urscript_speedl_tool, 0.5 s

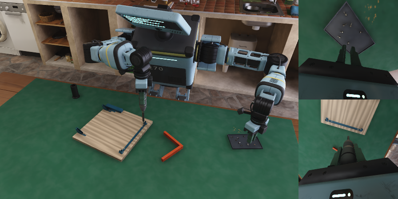R -40 637 845, -1 100 0, 2 0 100, 35. L 482 844 784, 0 100 0, 82 0 57, 15. Base. Camera 889, -1 60 80, 100 1 0

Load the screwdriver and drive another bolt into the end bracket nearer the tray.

speedl(in_tool([0.000, 0.000, 0.000, 0.00, 0.00, 0.00]), a=5) # right
rq_move(197) # right
speedl(in_tool([0.009, -0.001, 0.042, -0.03, 0.00, 0.04]), a=5) # left
rq_move(230) # left
set_base([0.000, 0.000, 0.000])
